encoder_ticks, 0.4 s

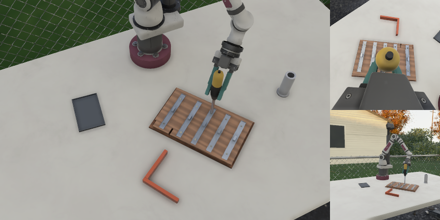R joints -32 26 117 -70 58 113, 385 67 149, 36 -50 -79, -81 -58 0, 32. Camera 942 -367 1071, -51 23 -83, 42 91 0
1679,2346,3379,1255,2703,3330,32

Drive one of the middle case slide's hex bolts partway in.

1694,2345,3373,1271,2691,3310,0
